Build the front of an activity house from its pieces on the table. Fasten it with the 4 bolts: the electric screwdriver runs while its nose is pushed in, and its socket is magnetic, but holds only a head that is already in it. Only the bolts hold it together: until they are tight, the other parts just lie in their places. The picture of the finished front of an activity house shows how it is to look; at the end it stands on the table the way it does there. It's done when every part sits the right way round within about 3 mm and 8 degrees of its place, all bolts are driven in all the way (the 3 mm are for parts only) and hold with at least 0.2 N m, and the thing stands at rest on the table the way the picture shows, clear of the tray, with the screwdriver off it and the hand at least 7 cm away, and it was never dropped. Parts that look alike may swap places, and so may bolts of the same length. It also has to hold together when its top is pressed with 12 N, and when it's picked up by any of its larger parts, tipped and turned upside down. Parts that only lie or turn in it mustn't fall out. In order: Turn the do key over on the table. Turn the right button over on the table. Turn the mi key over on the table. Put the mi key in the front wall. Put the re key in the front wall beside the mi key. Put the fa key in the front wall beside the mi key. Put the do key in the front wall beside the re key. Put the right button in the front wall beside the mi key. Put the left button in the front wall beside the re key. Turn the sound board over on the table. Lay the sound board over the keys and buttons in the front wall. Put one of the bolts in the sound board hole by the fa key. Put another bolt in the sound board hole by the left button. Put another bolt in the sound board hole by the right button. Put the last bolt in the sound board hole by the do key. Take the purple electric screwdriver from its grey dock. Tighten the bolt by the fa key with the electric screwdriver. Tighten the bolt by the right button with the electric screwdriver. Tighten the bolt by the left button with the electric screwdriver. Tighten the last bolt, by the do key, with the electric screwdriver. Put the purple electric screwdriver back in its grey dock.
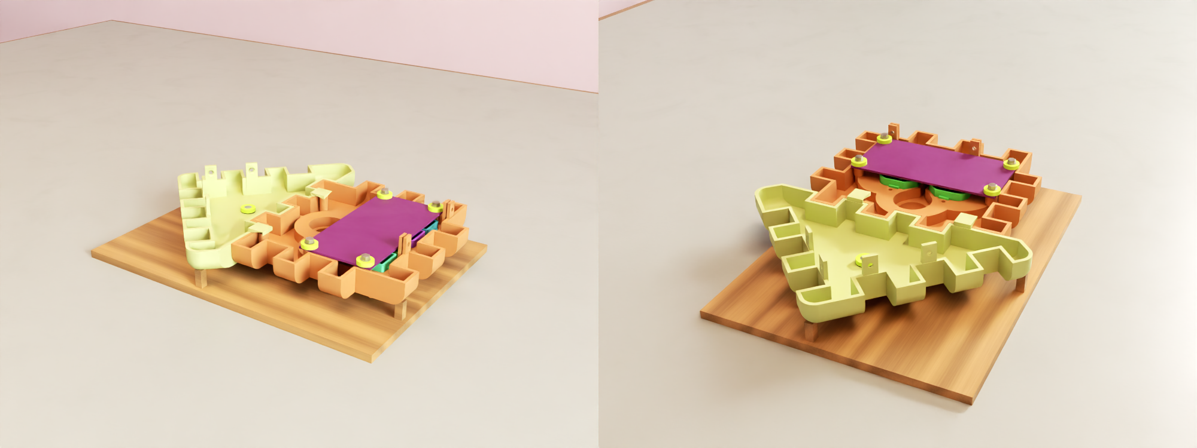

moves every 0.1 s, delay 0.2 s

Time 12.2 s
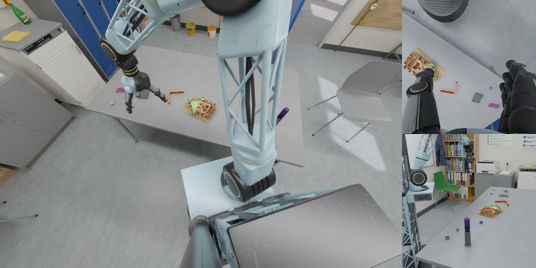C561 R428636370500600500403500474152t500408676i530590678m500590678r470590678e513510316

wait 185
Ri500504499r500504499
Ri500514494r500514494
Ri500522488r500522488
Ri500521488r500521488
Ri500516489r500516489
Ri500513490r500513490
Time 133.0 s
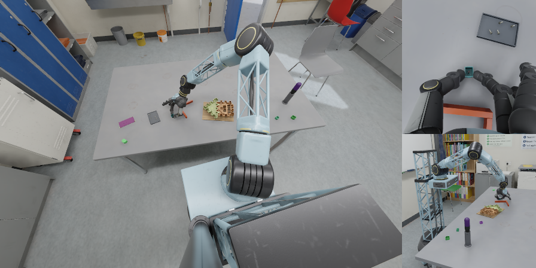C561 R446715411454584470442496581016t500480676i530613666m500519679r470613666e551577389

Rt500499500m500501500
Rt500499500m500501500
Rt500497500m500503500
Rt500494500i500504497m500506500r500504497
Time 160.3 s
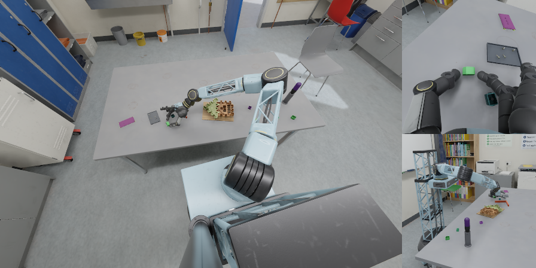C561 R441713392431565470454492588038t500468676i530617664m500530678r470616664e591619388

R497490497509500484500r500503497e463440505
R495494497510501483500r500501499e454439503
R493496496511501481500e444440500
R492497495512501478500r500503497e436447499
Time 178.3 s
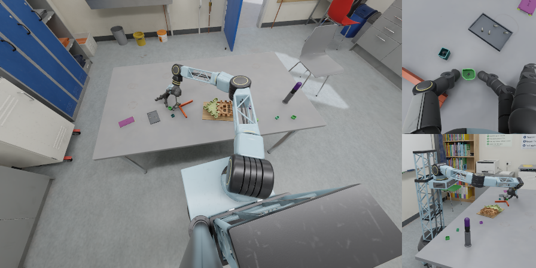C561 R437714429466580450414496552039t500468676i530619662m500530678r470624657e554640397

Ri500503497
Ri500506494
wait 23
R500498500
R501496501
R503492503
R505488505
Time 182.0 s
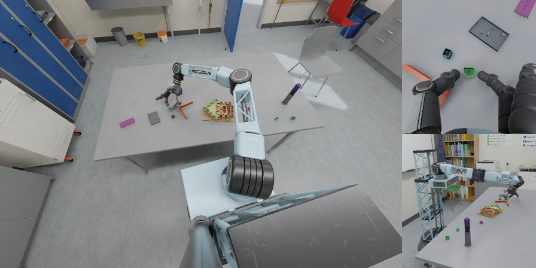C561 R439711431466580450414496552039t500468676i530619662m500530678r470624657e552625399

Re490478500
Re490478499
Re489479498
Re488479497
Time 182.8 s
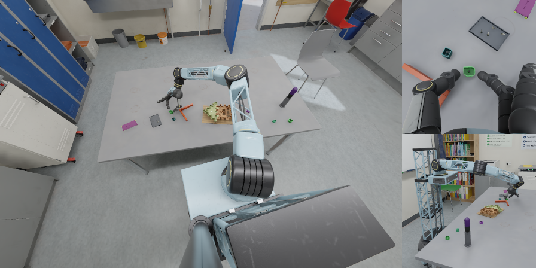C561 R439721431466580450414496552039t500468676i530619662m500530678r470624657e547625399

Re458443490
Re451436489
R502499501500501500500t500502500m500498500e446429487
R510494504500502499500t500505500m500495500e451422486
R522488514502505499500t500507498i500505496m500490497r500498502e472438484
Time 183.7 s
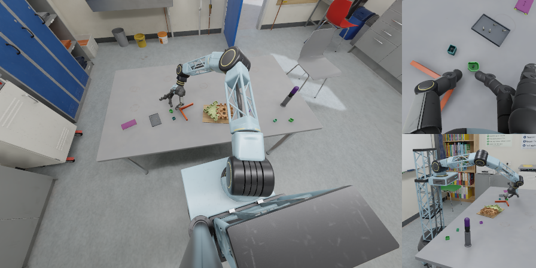C561 R449712435464581453418497557013t500478673i530621661m500514673r470621659e543595395

R546495508501508498500t500487505
R547494507501508499500t500488504
R547496505500508499500i500504497
R548495504500508498500r500501499
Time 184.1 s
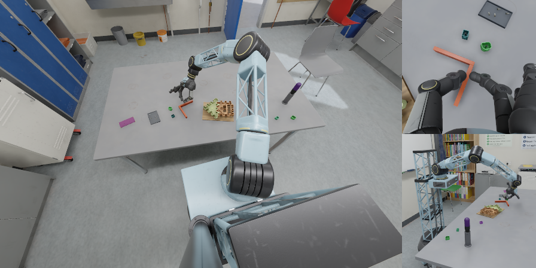C561 R469705440461583460426497567020t500477674i530622659m500520677r470623658e557583391

R547493503501508498500
R545493503501508499500
R544495502501508499500
R544497501500508499500
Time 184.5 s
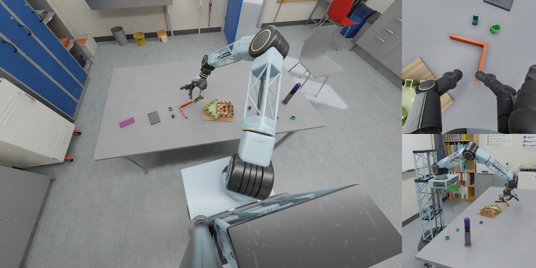C561 R489703441458584466434498575028t500473676i530625657m500525678r470624657e571576385

R543497499500508499500
R543499498501508499500e528493483
R544499497501508500500
R545499496500508500500
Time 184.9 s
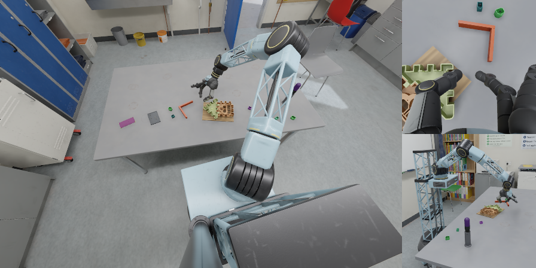C561 R508701441455585472444498583029t500473676i530625657m500525678r470624657e583571378

R546498496500508500500
R546499494500508500500
R548499491500509500500
R548500488500509500500
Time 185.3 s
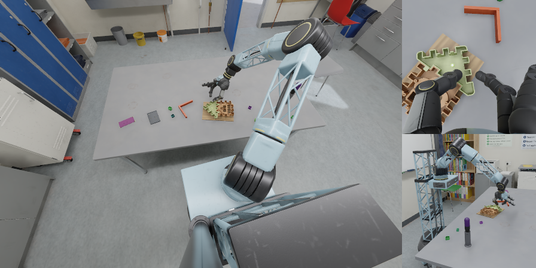C561 R528699440452585479455497589029t500473676i530625657m500525678r470624657e595566370

R548500486500509500500
R549500485500510500500
R551500484500511501500
R553500483500511501500
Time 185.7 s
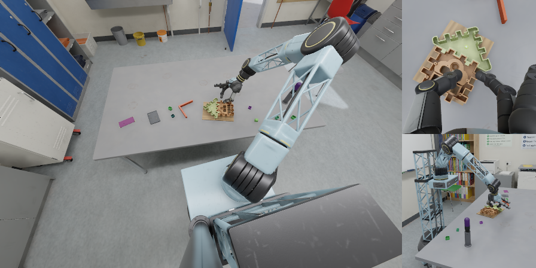C561 R549699435449585486468496595029t500473676i530625657m500525678r470624657e607562359

R554502480500511501500
R552504478500511501500e531499467
R550506476500511502500
R549507475500511502500
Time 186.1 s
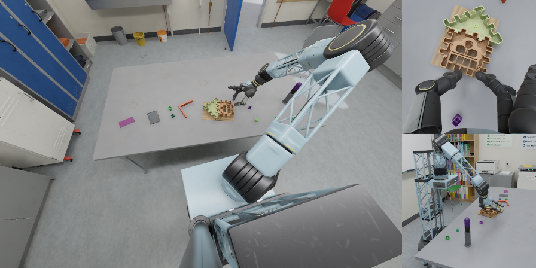C561 R572700427446584496485496599029t500473676i530625657m500525678r470624657e620560345

R548509473500511502500
R546510471500511502500
R545511469500511502500
R541511469500510503500
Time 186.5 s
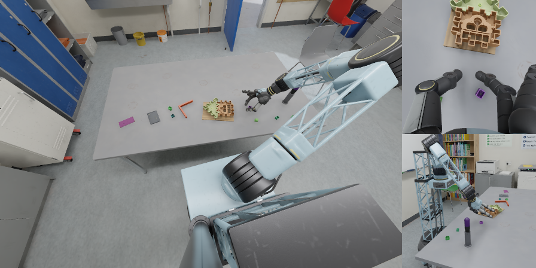C561 R593703415444582505502495600029t500473676i530625657m500525678r470624657e631561331

R535509471499509503500
R529506475499508502500
R519503483500505501500
R512502489500503501500
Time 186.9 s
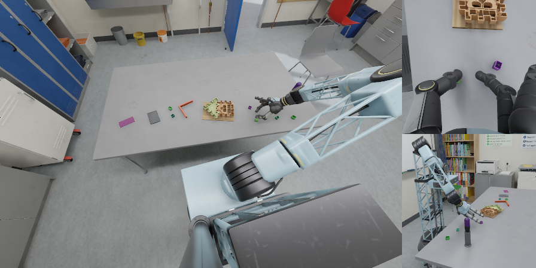C561 R610707403442580514517496598029t500473676i530625657m500525678r470624657e639564318

R505502495
hold
hold
hold
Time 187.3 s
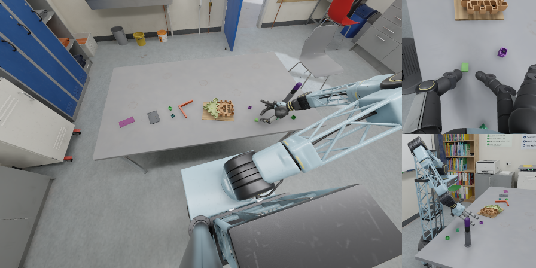C561 R614708399441579516521496598029t500473676i530625657m500525678r470624657e641564314

hold
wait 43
R498503498
R495506497
R493509496500501500500
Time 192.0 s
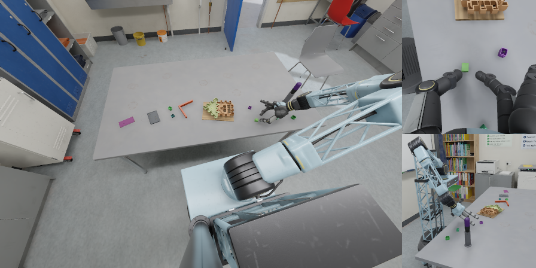C561 R614708399441579516521496598029t500473676i530625657m500525678r470624657e641564315

R492510497
R493509498
R494508500
R496506501
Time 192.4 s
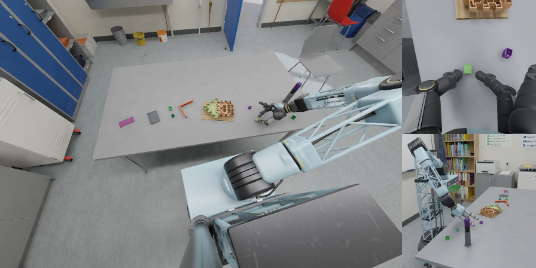C561 R611712397441579516522496597029t500473676i530625657m500525678r470624657e642566315

R497504501
hold
hold
Rt500502500m500499500
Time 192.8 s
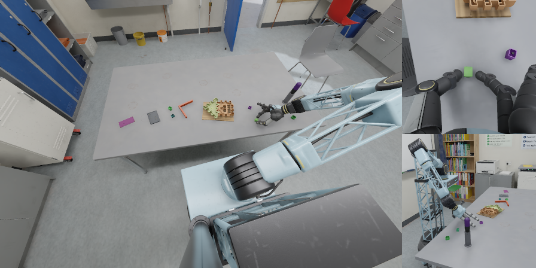C561 R609714398441579516522496597029t500473676i530625657m500525678r470624657e642568316

Rt500505500m500495500
Rt500509500m500492500
Rt500501500m500499500
Rt500502499i500497502m500497499r500496503
Rt500502499i500496504m500497499r500493506
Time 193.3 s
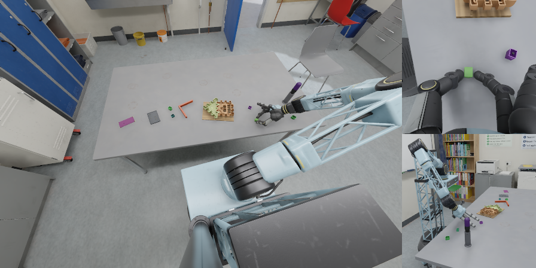C561 R610714398442579516522496597018t500478676i530625657m500520678r470624657e642567316

Ri500495504r500493506
Ri500493505r500494505
Rt500502500i500495504r500495504
Ri500495504r500496503
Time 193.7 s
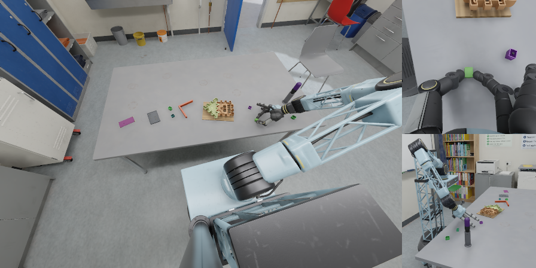C561 R610714398442579516522496597017t500479675i530619662m500519677r470617663e642567316

Ri500497503
Ri500497502
Ri500499501
Ri500501499
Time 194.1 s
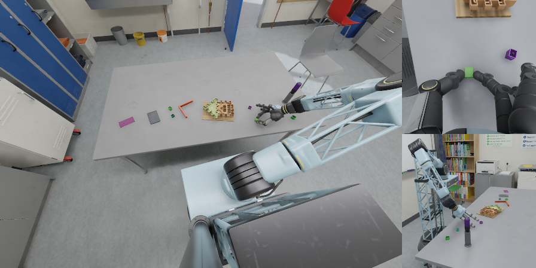C561 R610714398442579516522496597017t500479675i530614666m500519677r470614666e642567316

Ri500500499
Ri500501499
Ri500499501
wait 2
R499497500i500500499
R498494503498501498500i500501499
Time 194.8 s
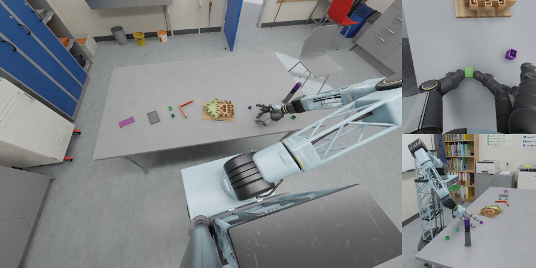C561 R610714398442579516522496597017t500479675i530614666m500519677r470614666e642567316

R496492508496501495500i500501499
R493491514493502492500i500499500e474477526
R490491520490503488500e465474536
R489491524488504484500e457474542
